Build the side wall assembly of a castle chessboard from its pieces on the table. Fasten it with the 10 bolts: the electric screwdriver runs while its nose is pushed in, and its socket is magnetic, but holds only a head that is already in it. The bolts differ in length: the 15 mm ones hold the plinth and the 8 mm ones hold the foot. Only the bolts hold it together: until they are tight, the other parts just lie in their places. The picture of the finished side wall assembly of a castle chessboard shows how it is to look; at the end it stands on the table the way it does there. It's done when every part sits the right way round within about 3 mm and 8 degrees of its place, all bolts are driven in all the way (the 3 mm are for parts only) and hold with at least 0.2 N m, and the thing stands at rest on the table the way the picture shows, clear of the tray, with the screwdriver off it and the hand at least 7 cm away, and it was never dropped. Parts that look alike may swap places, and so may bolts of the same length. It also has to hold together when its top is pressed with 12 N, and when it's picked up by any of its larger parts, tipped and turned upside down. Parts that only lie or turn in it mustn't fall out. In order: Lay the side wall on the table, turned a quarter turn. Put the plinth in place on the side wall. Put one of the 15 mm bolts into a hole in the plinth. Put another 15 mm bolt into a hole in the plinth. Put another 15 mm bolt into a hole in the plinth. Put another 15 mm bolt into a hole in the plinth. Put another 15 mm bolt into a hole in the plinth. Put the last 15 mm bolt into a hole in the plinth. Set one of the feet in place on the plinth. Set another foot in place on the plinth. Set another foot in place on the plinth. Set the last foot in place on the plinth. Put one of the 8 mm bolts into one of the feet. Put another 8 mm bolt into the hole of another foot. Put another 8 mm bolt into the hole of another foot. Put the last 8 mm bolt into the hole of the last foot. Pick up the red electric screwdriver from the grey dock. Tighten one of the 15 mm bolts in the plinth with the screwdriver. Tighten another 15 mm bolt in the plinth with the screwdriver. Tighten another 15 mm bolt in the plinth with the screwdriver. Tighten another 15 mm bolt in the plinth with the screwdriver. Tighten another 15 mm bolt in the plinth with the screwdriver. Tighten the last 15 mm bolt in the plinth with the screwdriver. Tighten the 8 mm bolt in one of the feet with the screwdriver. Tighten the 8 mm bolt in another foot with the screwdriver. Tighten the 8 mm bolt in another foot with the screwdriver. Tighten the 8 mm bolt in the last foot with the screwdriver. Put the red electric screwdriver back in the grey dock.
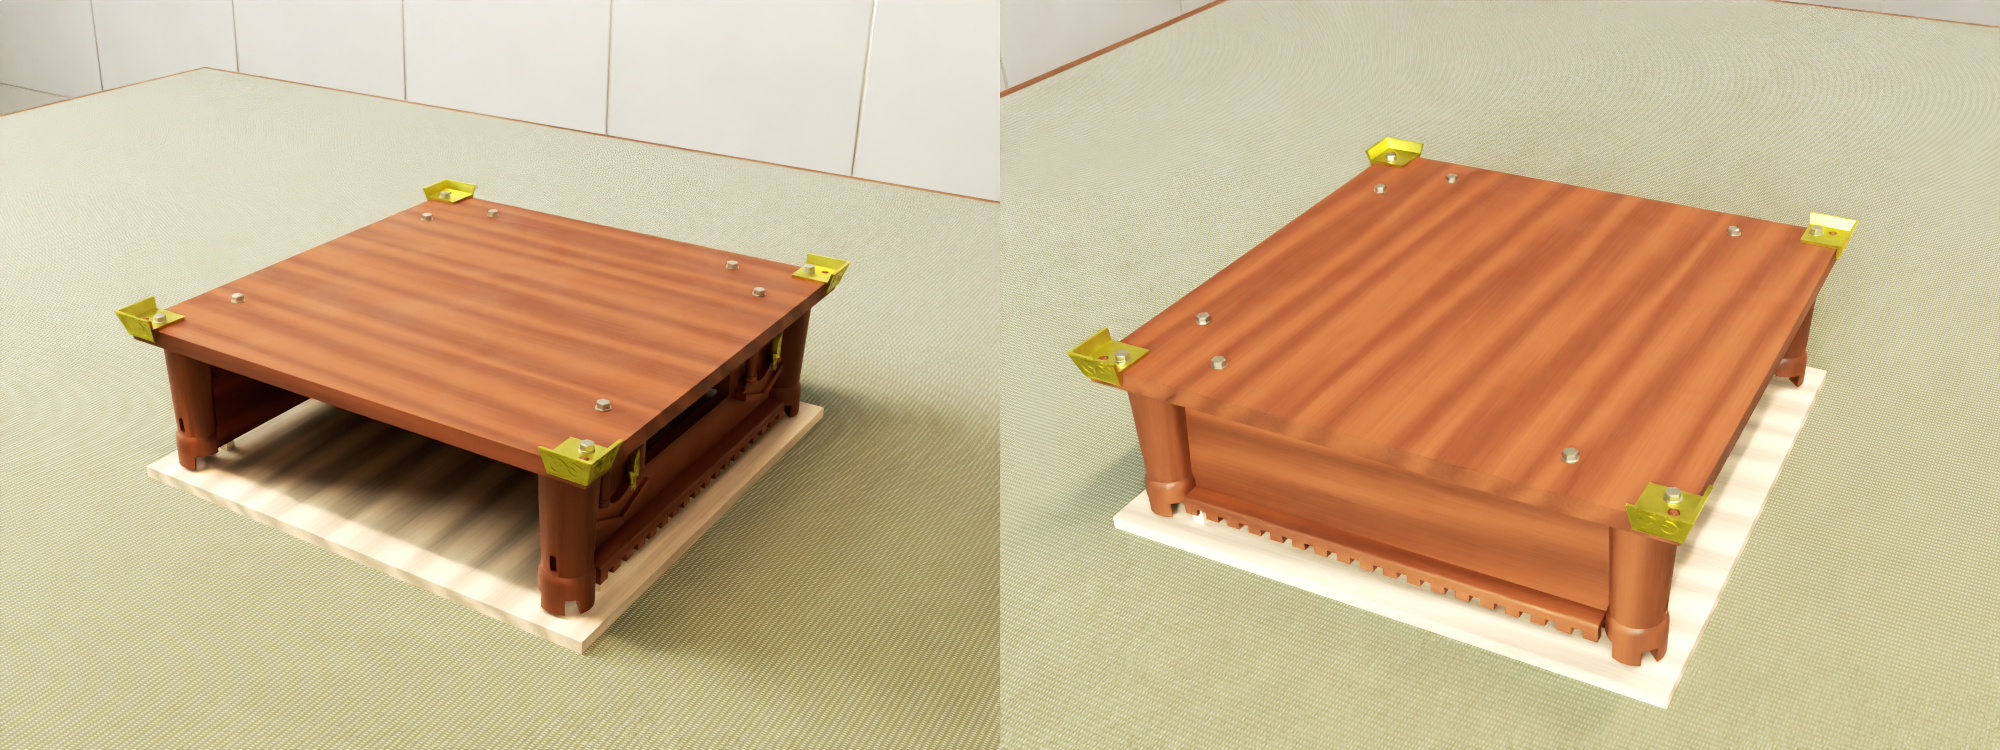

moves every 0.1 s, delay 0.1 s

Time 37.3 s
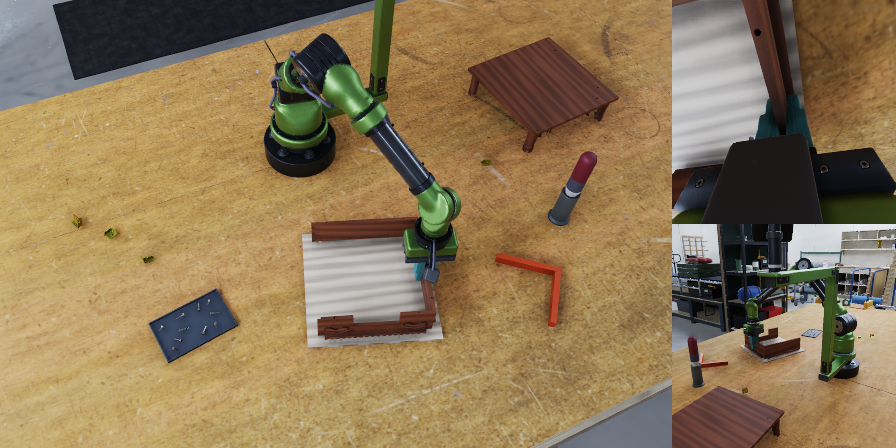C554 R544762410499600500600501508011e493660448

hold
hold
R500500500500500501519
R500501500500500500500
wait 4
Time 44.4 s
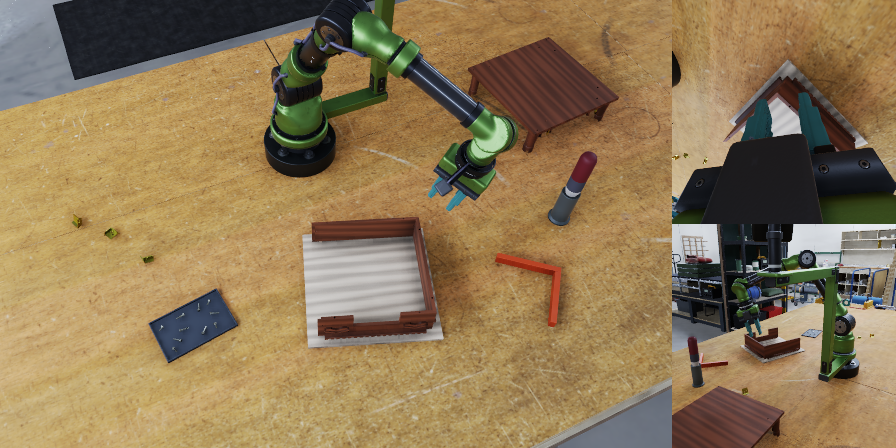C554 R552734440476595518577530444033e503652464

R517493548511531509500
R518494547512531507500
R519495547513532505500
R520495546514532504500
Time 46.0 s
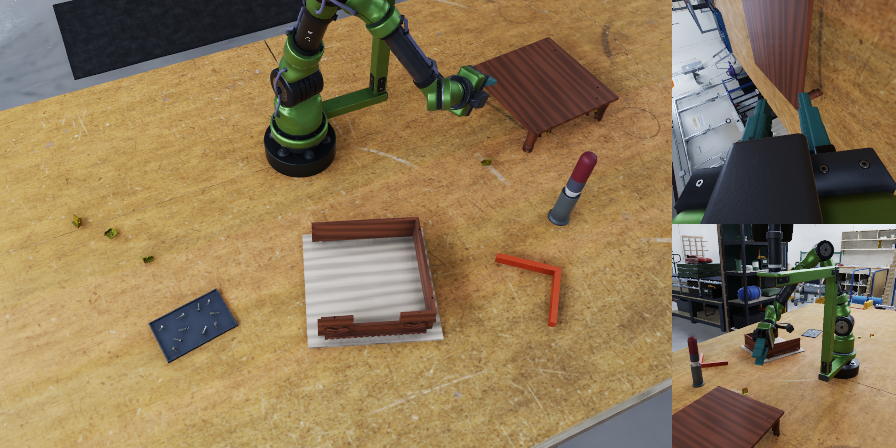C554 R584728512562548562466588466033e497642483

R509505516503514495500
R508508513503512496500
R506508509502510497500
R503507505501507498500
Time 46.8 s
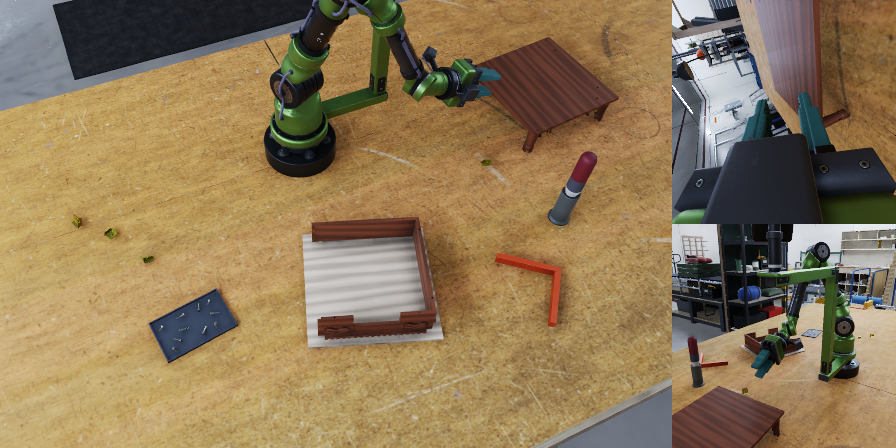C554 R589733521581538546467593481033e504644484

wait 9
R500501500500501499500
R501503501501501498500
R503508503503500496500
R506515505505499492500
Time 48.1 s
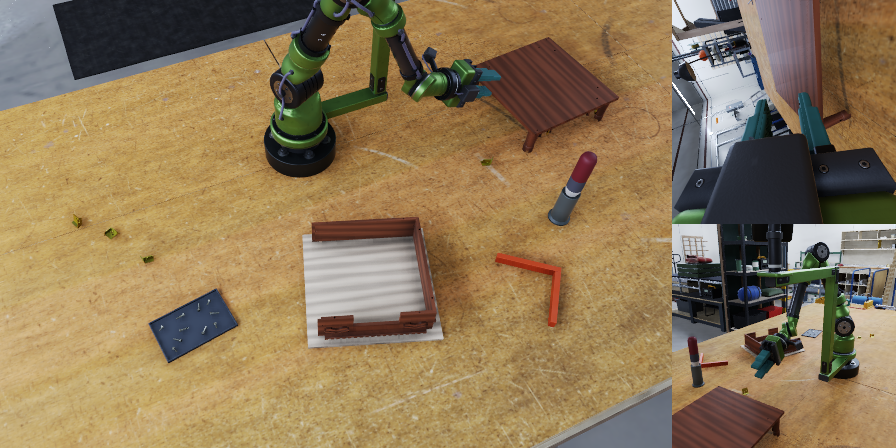C554 R589733521582536545469593482033e506645484

R508521504506500488500
R508525504507500486500
R509526504507500486500
R509525505507500487500
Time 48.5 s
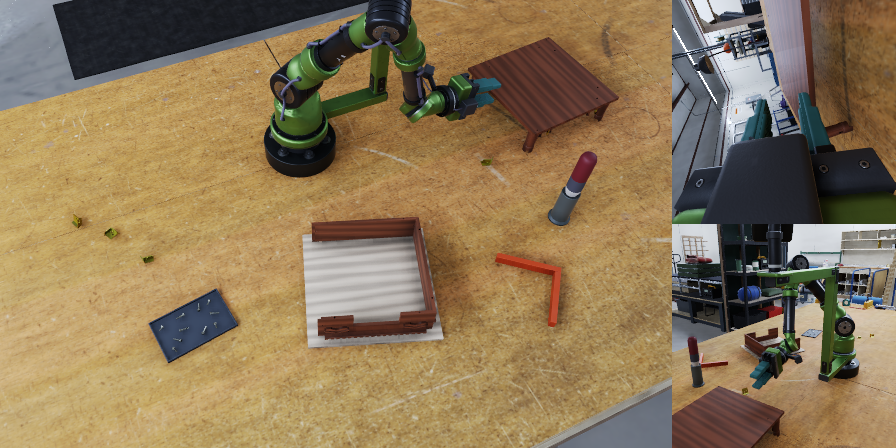C554 R592742523586519548484598491033e524659473

R511520506506501489500
R516513508504501493500
R520506510e512518501
R521501511
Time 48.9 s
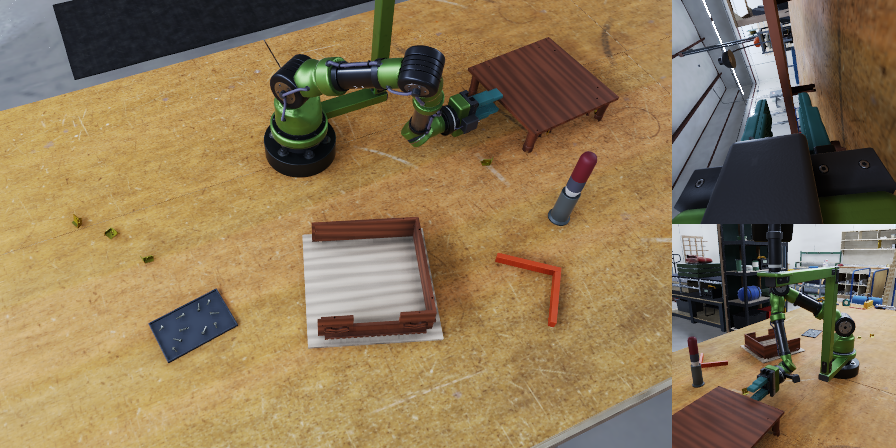C554 R597750526588501548499600500033e538680466

R522499511500500500500
R521500512
R519500511
R517500510
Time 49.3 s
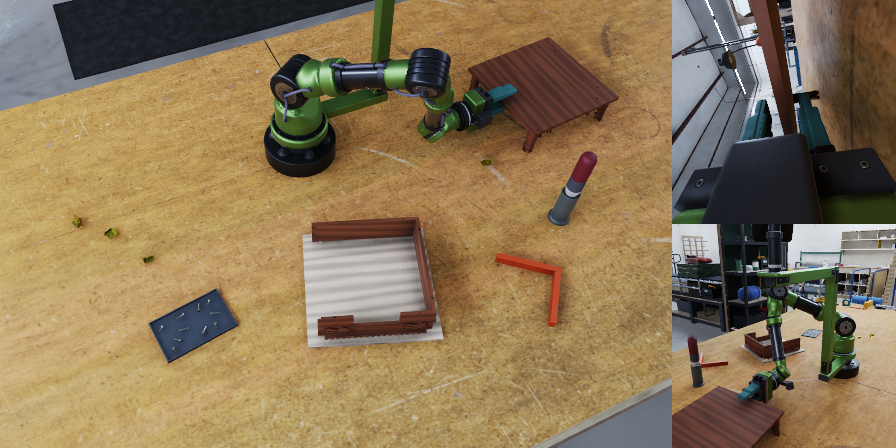C554 R607751531588500548500600500033e541682470

R514501507
R510500505
R506500503
R504500503
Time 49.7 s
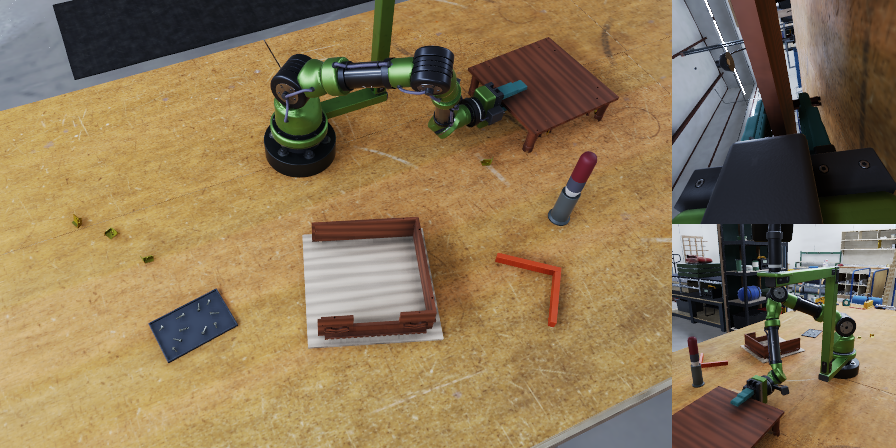C554 R613751535588500548500600500033e543684473

R502500502
hold
hold
R500500500500500500467
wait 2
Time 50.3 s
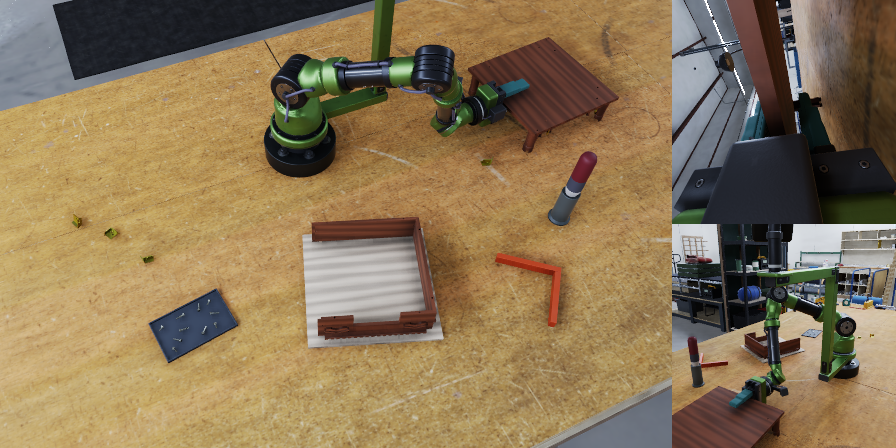C554 R614751536588500548500600500033e544684474

hold
hold
hold
hold
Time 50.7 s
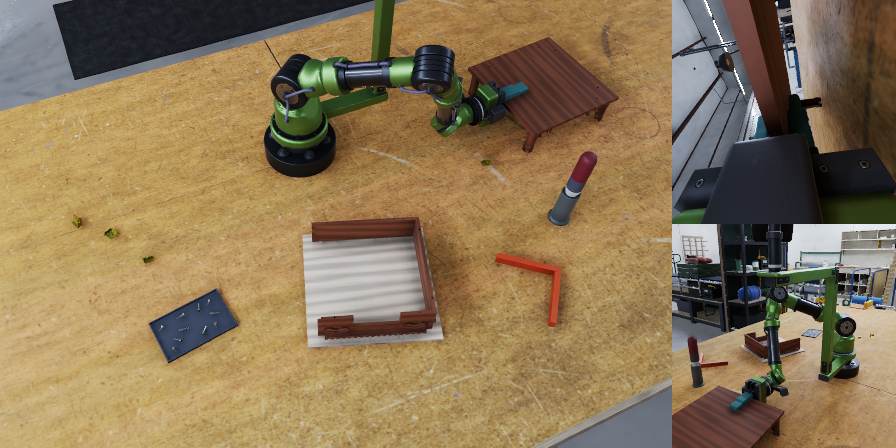C554 R614751536588500548500600500013e544684474

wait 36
R500498500
R500495500
R500490500
R501486500
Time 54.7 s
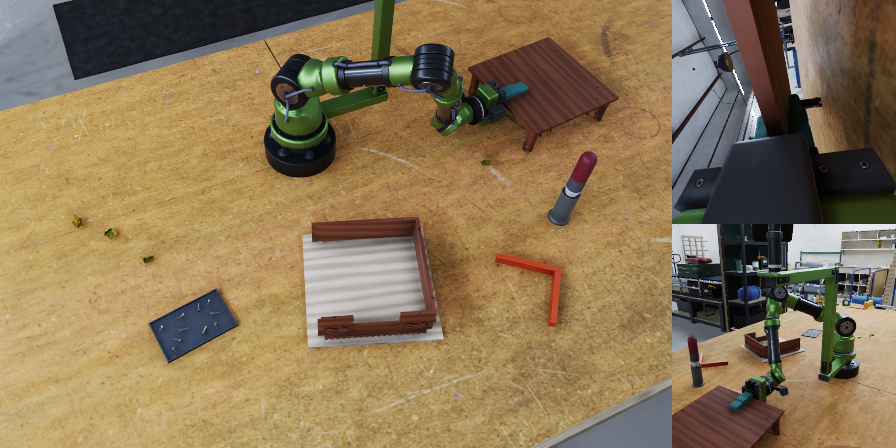C554 R614750535588501548499600499012e543683474

R501481500501500498500
R500476499
R499470499501500498500
R499465498
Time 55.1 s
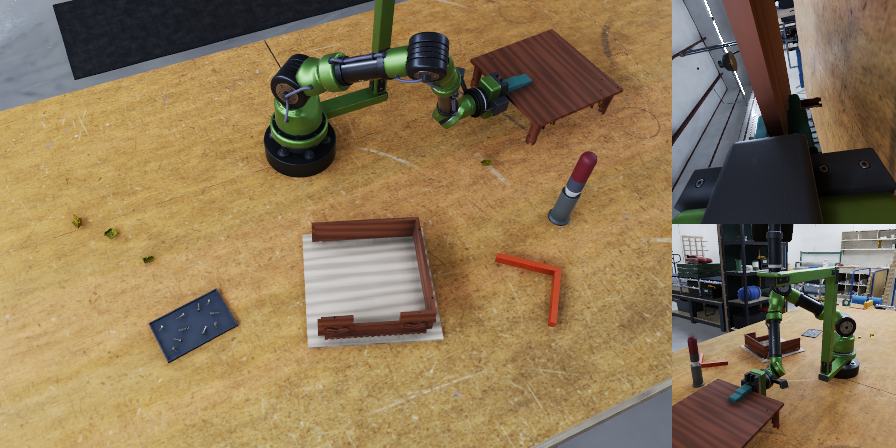C554 R614743535588501548499600499012e540676474

R499461496
R499459492e473470501
R497460488501501498500
R495464482
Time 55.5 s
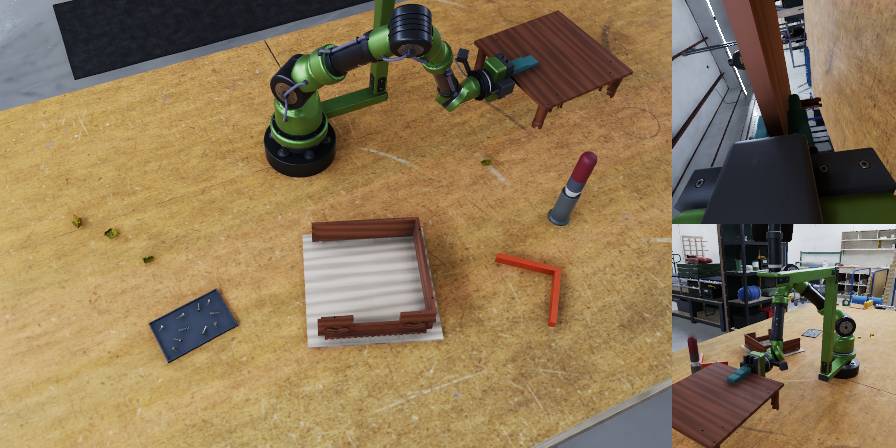C554 R613727533587501548499600500012e530663476

R493467477501502498500
R492469473
R490473470502502498500
R488476467502503498500
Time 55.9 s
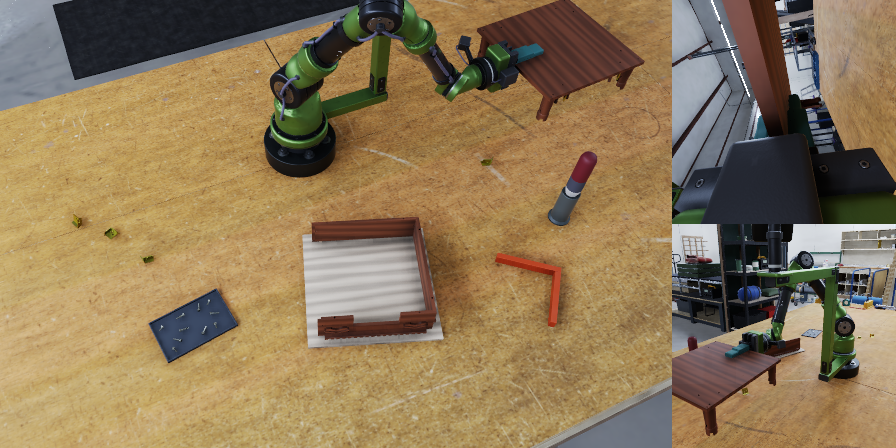C554 R610713524589500546500600500012e516652477

R486478466501503498500e469485504
R486479466501503498500
R485482465501503498500
R483483465501503498500
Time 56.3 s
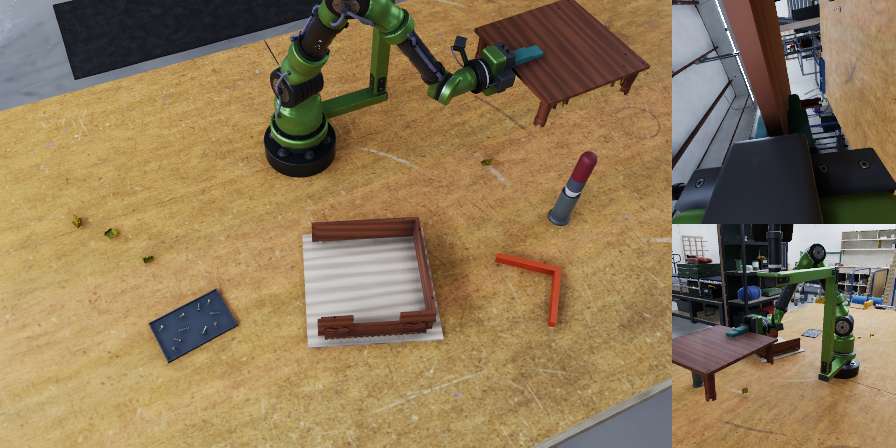C554 R604704509590499543501600501012e503645479

R482484465501503499500
R482485466501503499500
R481486465501503498500
R480487464501503498500
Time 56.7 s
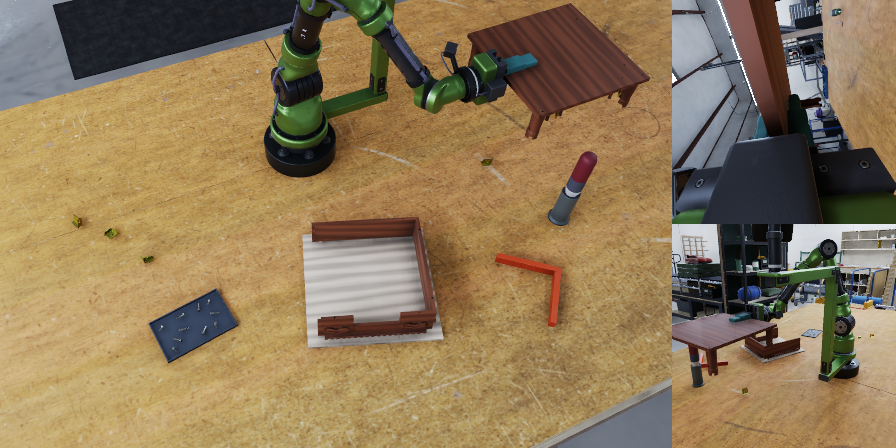C554 R597697494592499540501600501012e493641484

R479488464501503498500
R479489465502503498500
R477490466502503498500
R475490466501504498500
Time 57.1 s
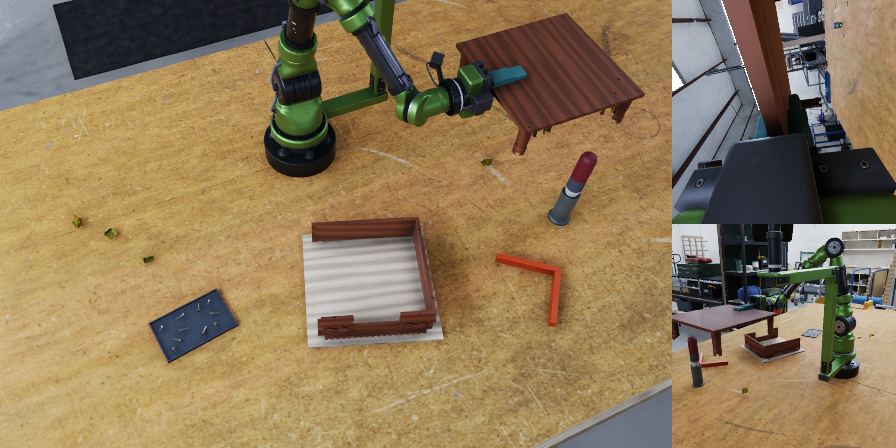C554 R588693479593498537501600502012e487640488

R474490467501504498500
R474490467501503498500
R474490467501503498500
R474491468501504498500
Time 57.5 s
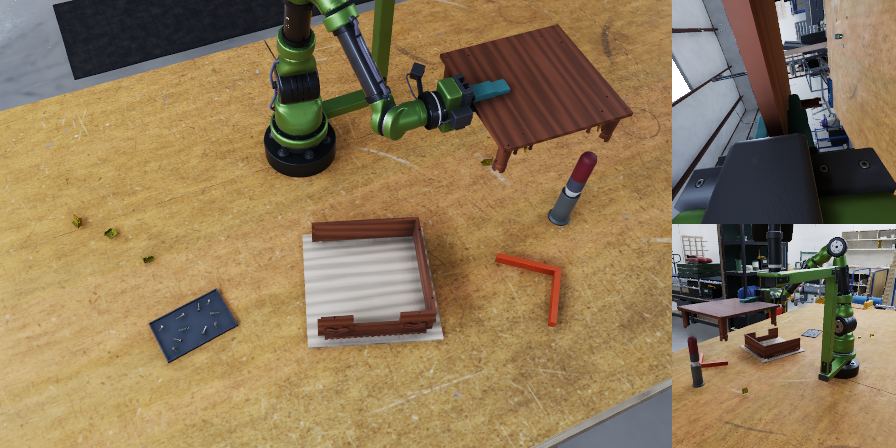C554 R576689465594497533502600503012e484639490

R474492469
R473493470501503497500
R471494470501504497500
R470494470501504498500
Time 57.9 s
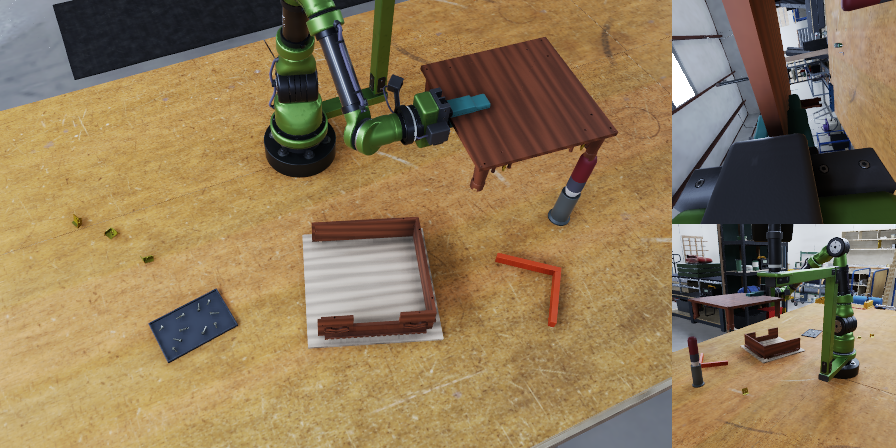C554 R565686452595496530503600504012e482639488

R469495471501503498500
R468496471501503498500
R468497472501504498500
R468498472500504498500
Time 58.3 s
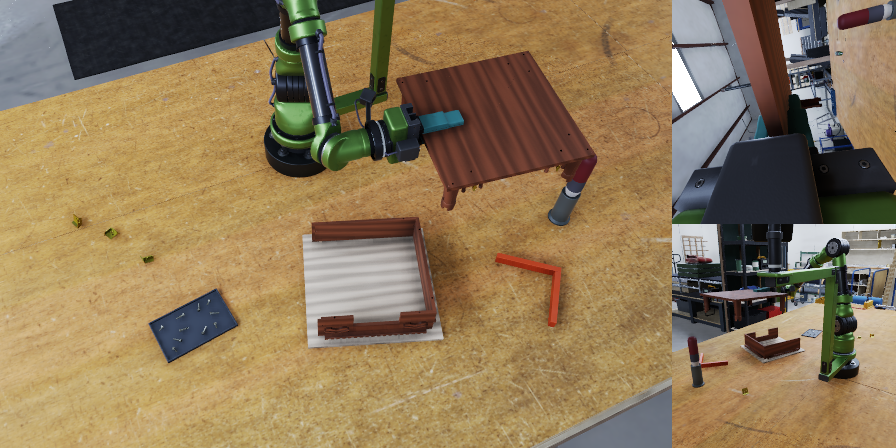C554 R551685440597496526503600505012e480640484

R467498473500503497500
R465499474501503498500
R465499475501504498500
R465499476501504498500
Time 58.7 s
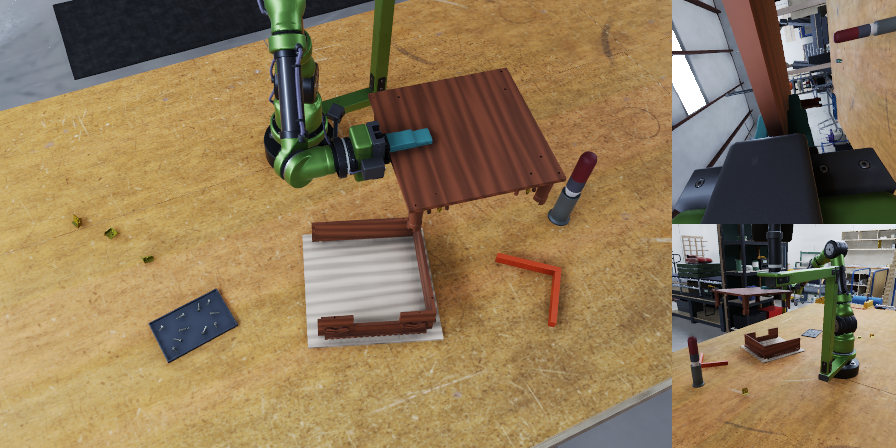C554 R537685428598495522504600505012e476641478

R465500477501503498500
R465502478501503498500
R465505479500504498500
R464508480500504498500
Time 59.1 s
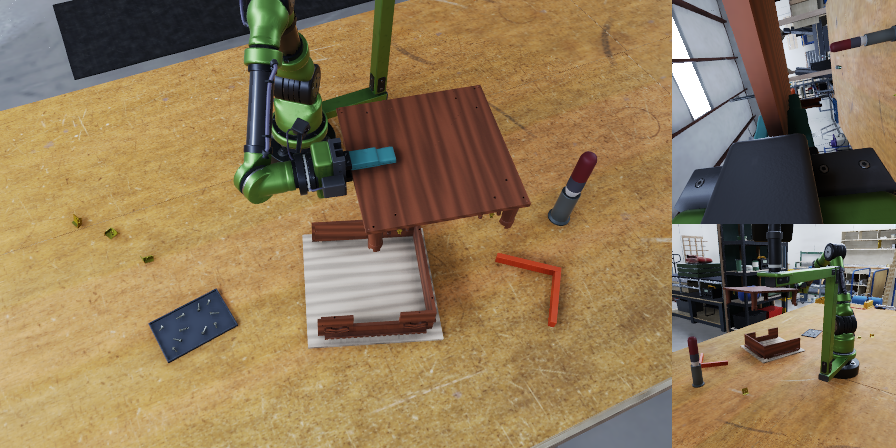C554 R521685418598494517505600506012e471644472

R465511482501503498500
R466513483501503498500
R468519485501503498500
R471525488501503498500
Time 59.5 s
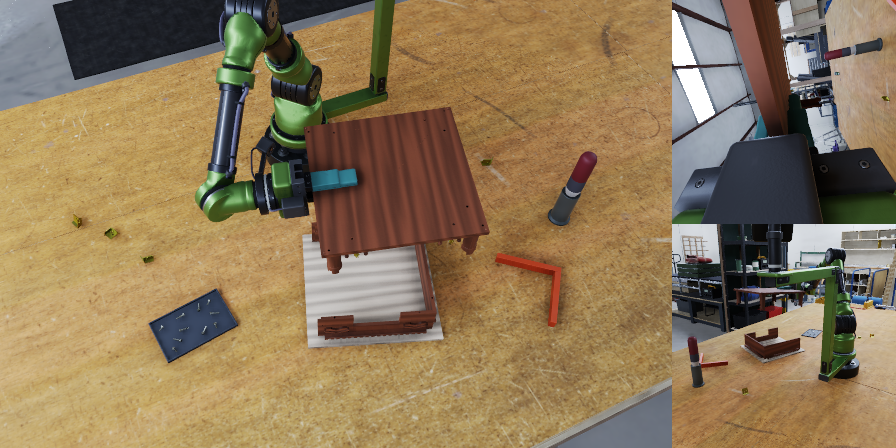C554 R506690410599493513506600506012e463649464

R477531491
R484535492500502499500
R491537495
R495537498
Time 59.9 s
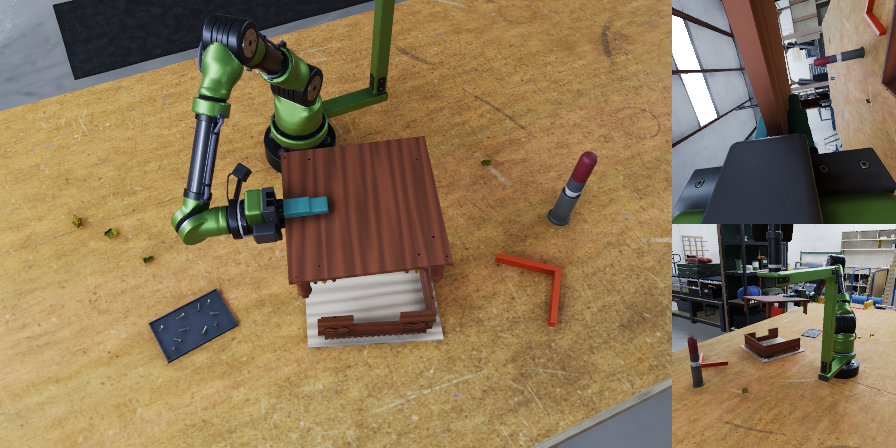C554 R496703406599492509507600506012e455656456

R497533499
R498528500
R499520500
R499511500
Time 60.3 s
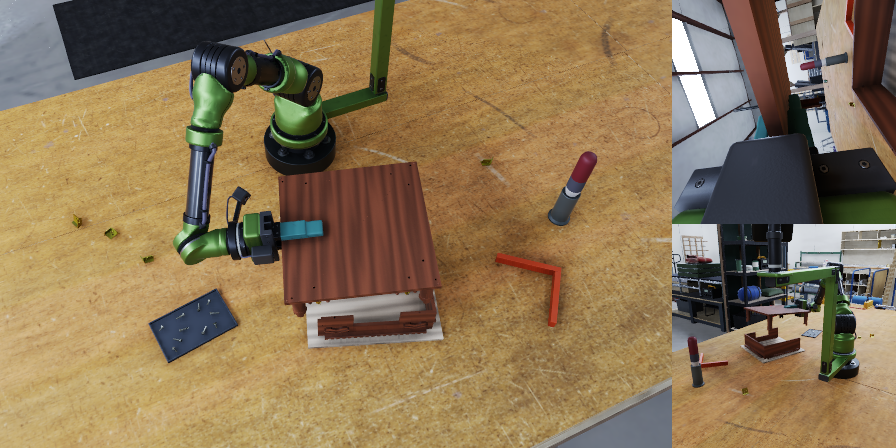C554 R494718405599492509507600506012e451664449

R500504500
hold
hold
hold
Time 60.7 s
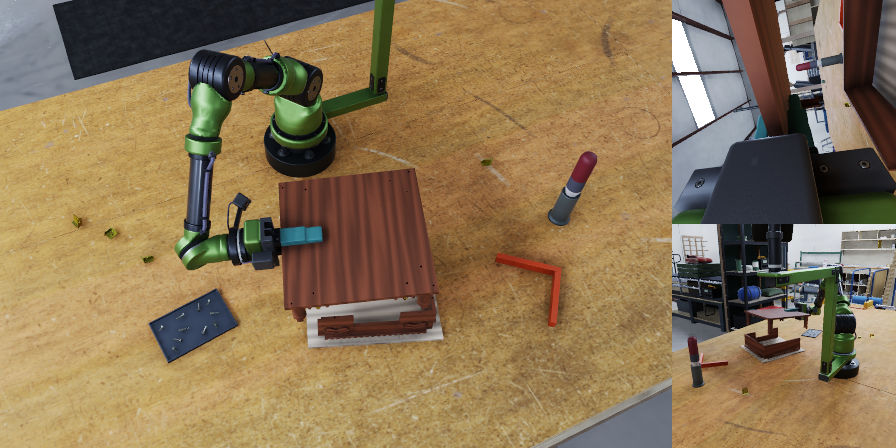C554 R494722405599492509507600506012e450666448

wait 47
R501499500
R503499500
R508499500
R515500500
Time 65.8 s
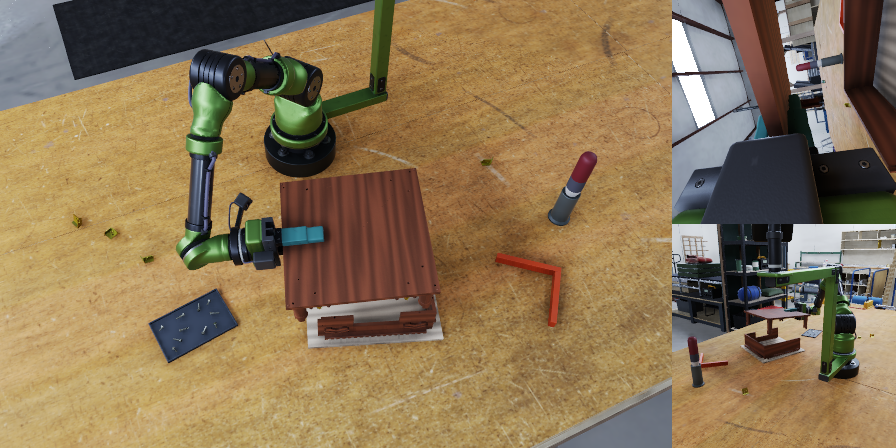C554 R495721405599492509507600506012e450666448

R517502500500500498500
R513506500
R508510500
R504513500
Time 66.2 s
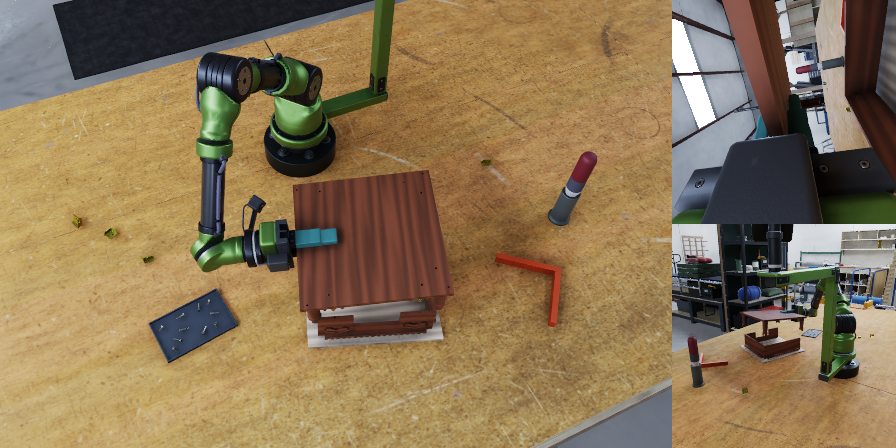C554 R501724405599492509508600506012e453666446

R501513500
R500511500
R500509500
R500506500
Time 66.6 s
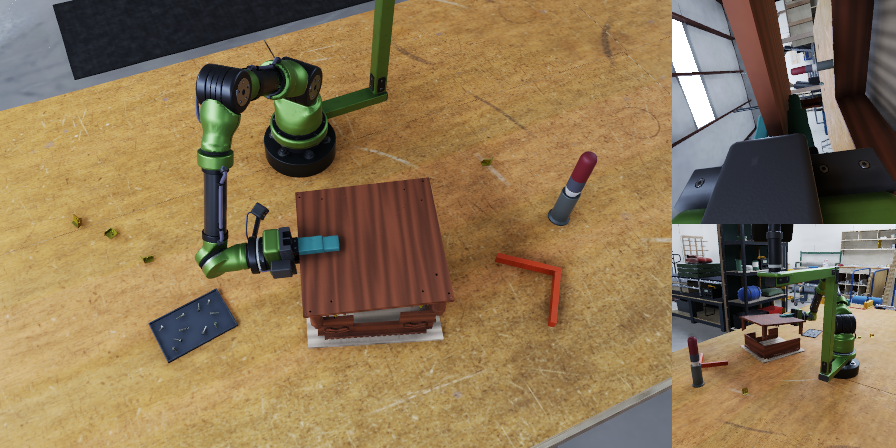C554 R501729405599492509508600506012e453670443

R500504500
R500503500
R500503500
R500503500
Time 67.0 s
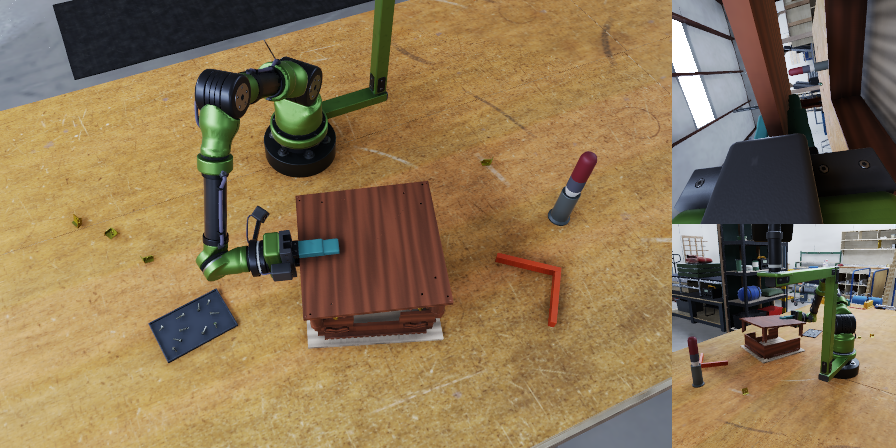C554 R501732405599492509508599506012e452671442

R500503501
R499501502
R499500502
R500499503
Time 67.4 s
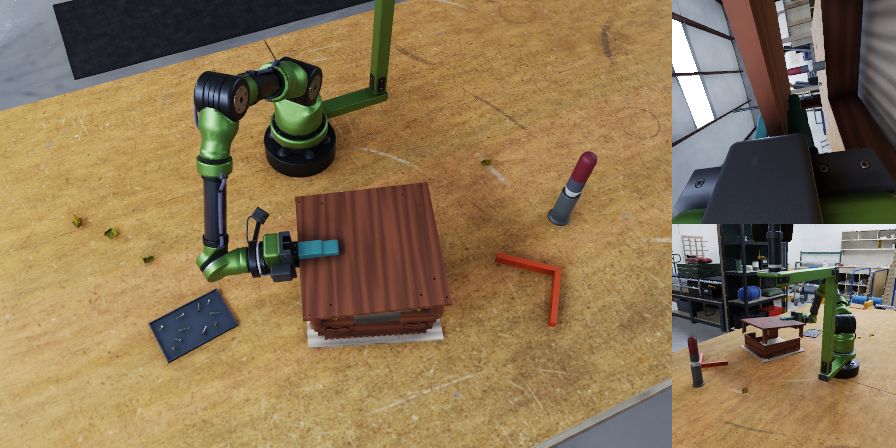C554 R501733406599492509508600506012e452672442

R500500503
R500500502499500499500
R500501502
R500501502499500499500
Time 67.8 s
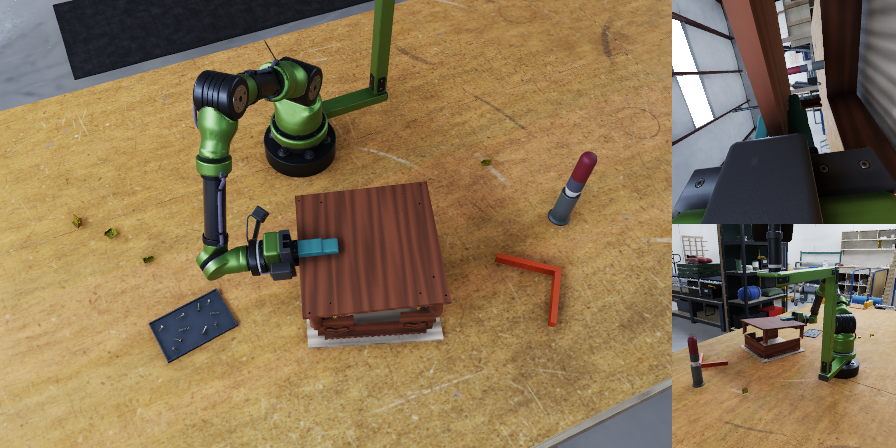C554 R501733407599492509508600505012e451672442

R500501502499500498500
R500501502499500498500
R500501502
R500501502500500499500
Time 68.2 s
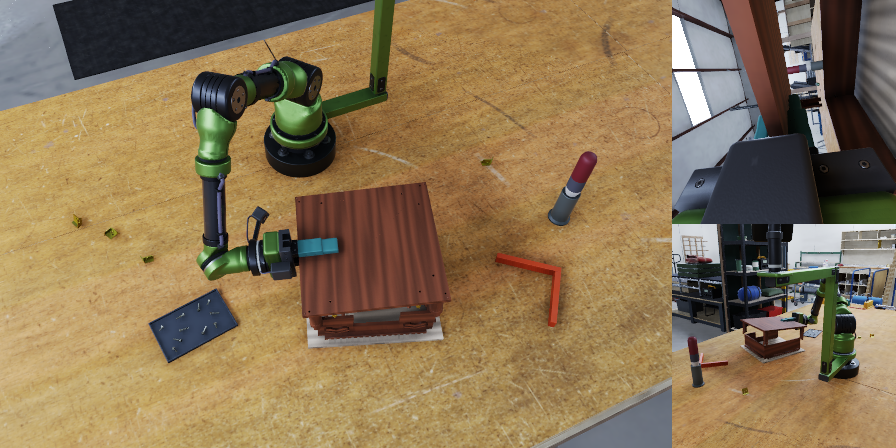C554 R501734407599491509508600503012e451673442

R500501502500500499500
R501501502500500499500
R502500502
R504500502501500499500
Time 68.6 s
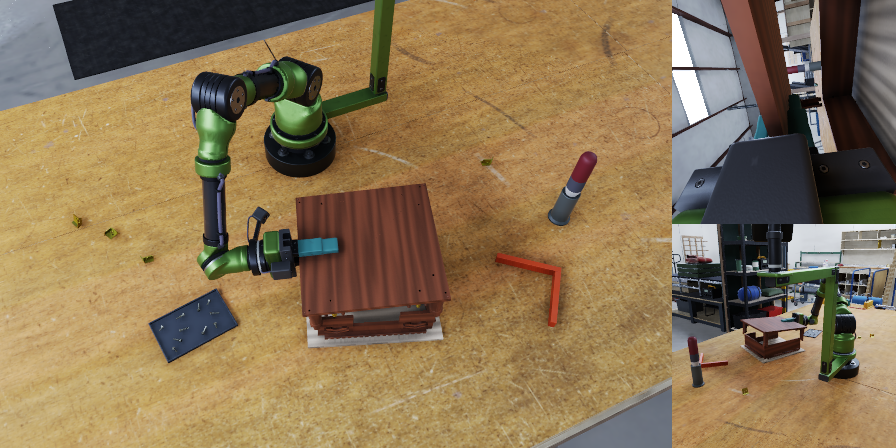C554 R501735408599492509508600501012e450673442

R505499501
R505499501501500499500
R506498502
R506498501500499499500
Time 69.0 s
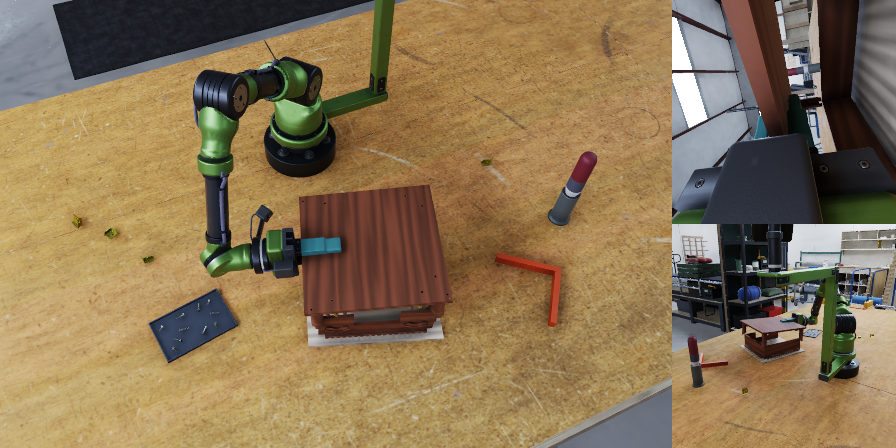C554 R502735408599493507507600501012e451672442

R506498501
R504499501500500499500
R504499501500500499500
R504500500500500500500
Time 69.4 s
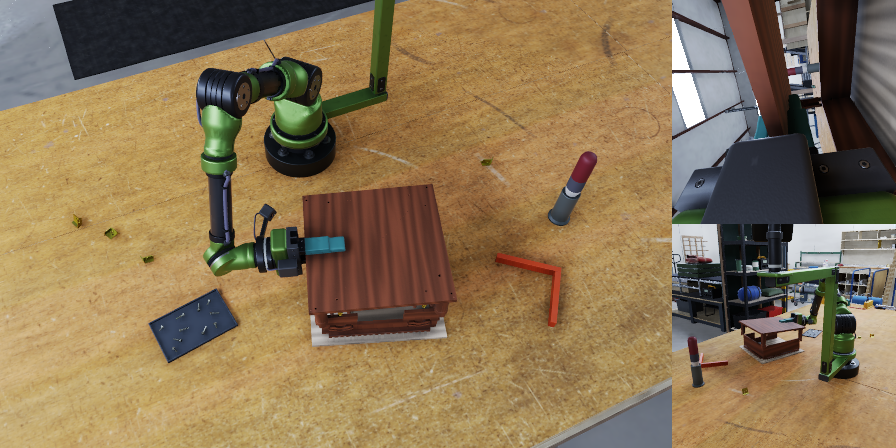C554 R504735408600494508506600501012e453671442

R504499500500500500500
R504499500500500500500
R504500500500500500500
R504500500
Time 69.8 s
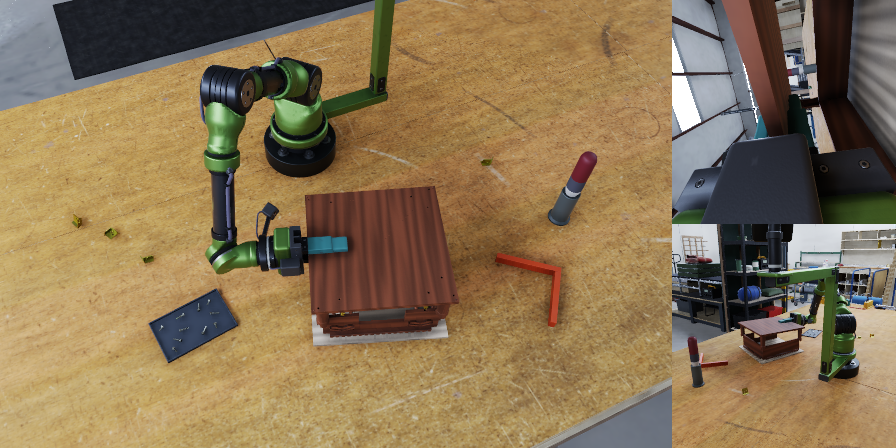C554 R505735409600498508502600501012e454669443

R504500500500500499500
R504500500500500500500
R503500500500500500500
R503501500
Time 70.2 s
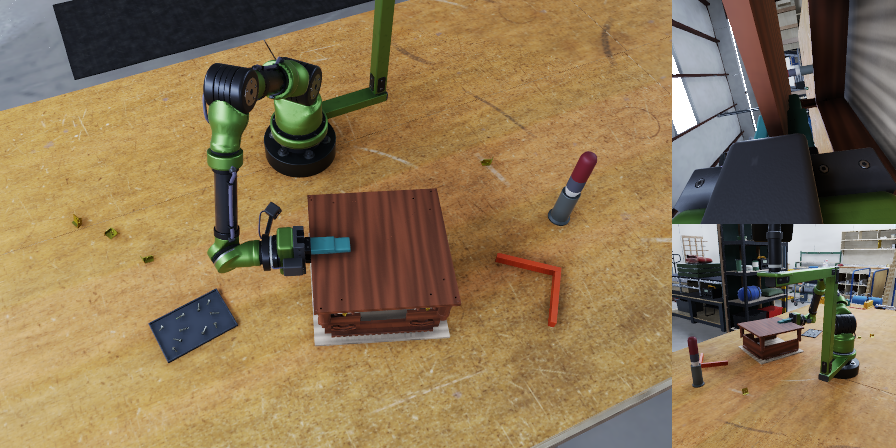C554 R506736409600500508500600501012e456669443

R503503500
R503504500
R502504501
R502504501
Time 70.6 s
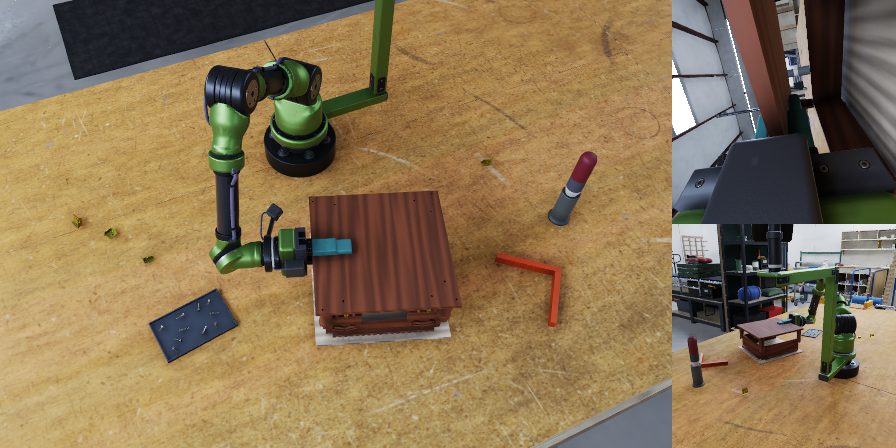C554 R507737409600500507500600500012e456669442

R502504500500500499500
R501503500
R501501500
hold
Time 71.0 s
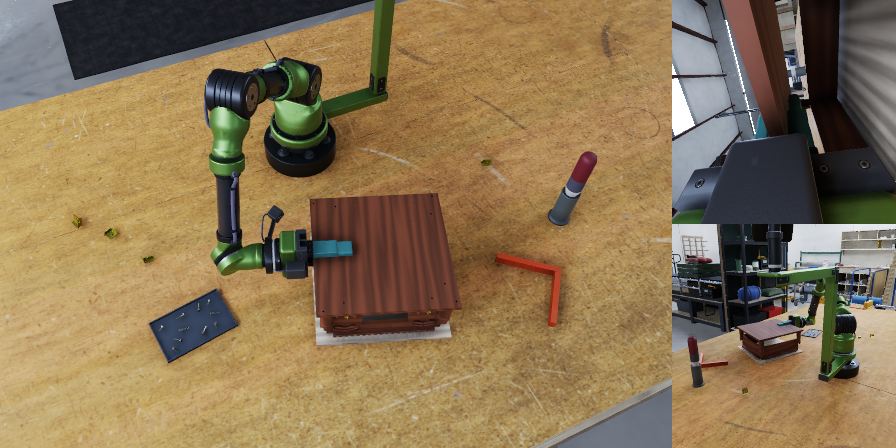C554 R507739409600501507499600500012e456670441

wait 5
R501500501500500499500
R501500501500500500500
R500501501500500501500
R500502502
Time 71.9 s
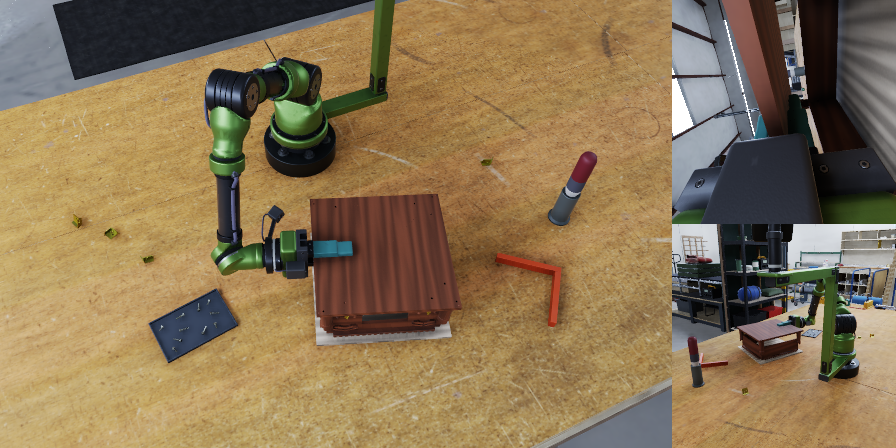C554 R507739409600501507499600500012e456670441

R500503502500500501500
R500505502
R500507502
R500508502
R500507502
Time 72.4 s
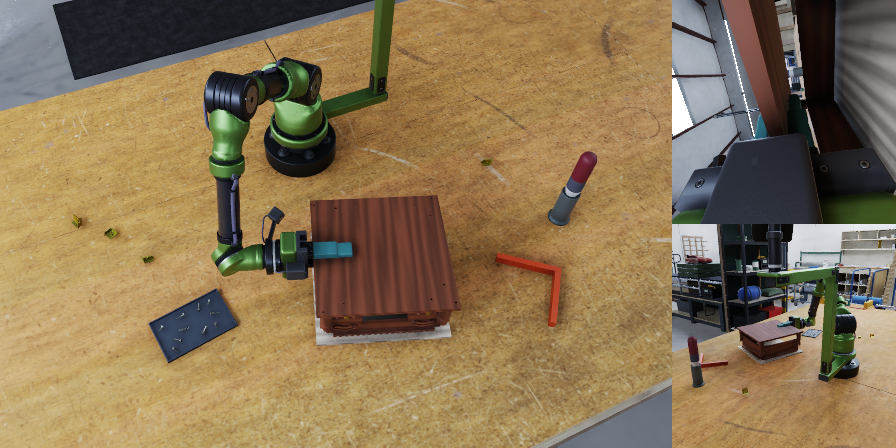C554 R507741409600501507499600500012e456671441

R500507502
R500507502501499502500
R500508502
R500508502
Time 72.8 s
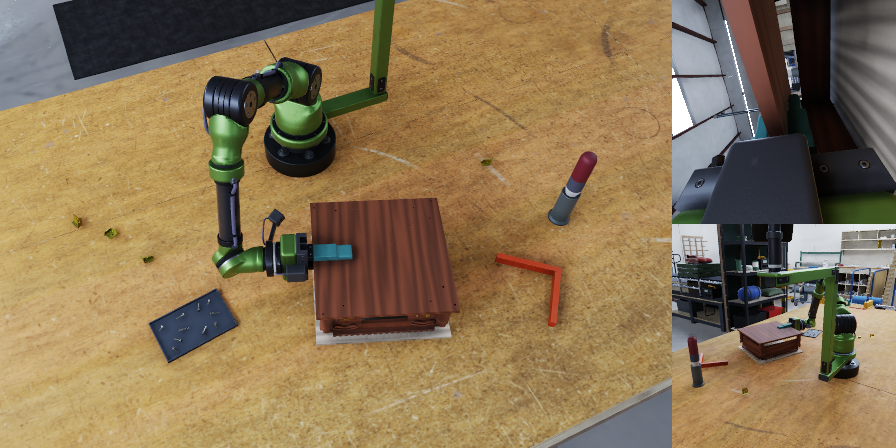C554 R507743409600501507499600500012e455673440

R501509501
R501508501
R501508501
R500508501
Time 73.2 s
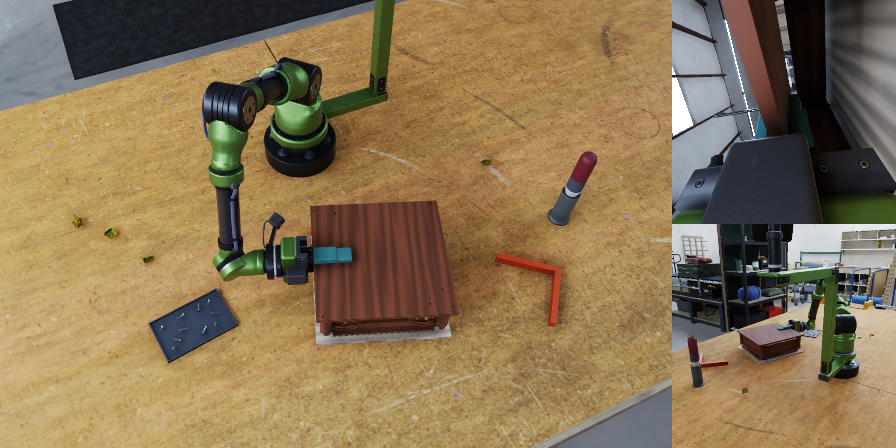C554 R507746409600501507499600500012e455675439

R500507501
R500507501
R500507500
R500507500
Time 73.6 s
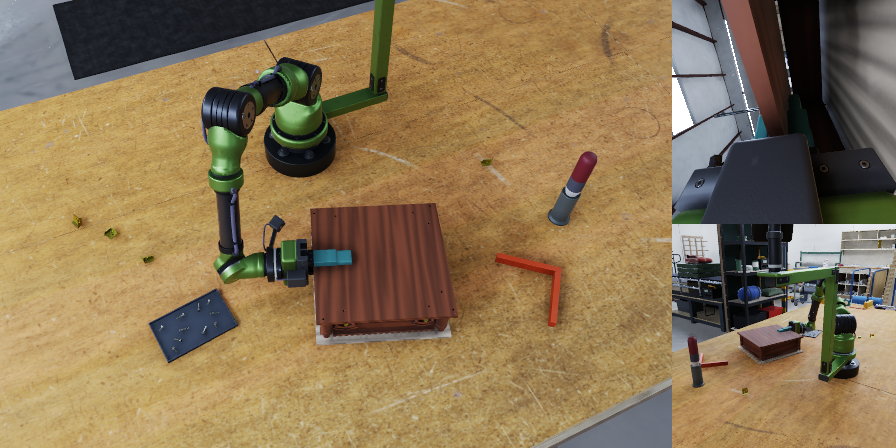C554 R507748409600501508499600500012e454677437

R500505500500500502500
R501504500
R501504500500500502500
R501504499500500501500
R501505499
R501505500
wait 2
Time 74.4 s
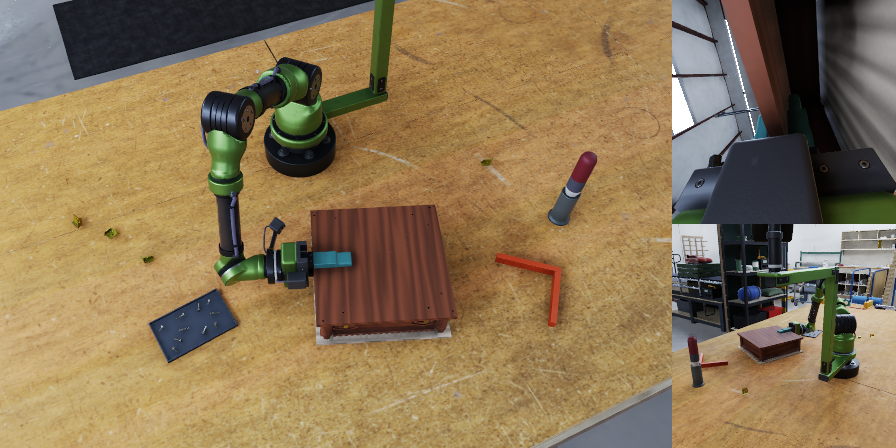C554 R507749409600500507500600500012e454678437

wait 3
R501504500
R500502500500500499500
R500501501500500500518
hold
hold
R499500500
hold
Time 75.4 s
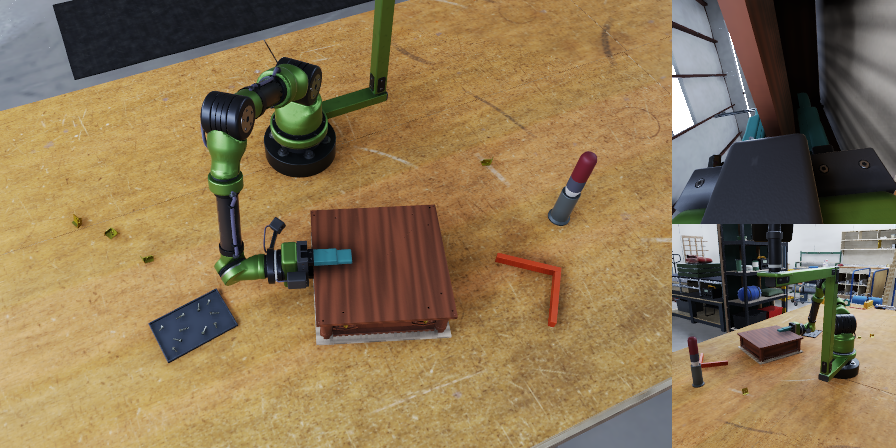C554 R507749409600500507500600500030e454678437

hold
hold
R497500499
R492500499
R486500499
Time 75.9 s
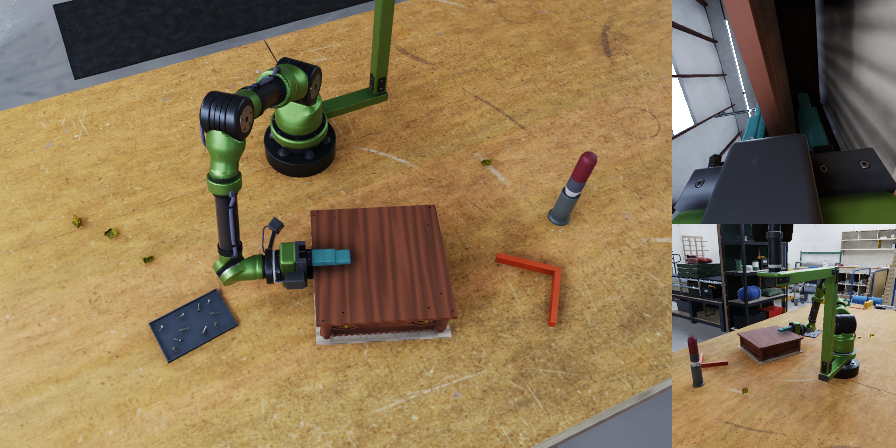C554 R506749409600500507500600500030e453678437

R481500499
R476500499
R473500498
R473500498
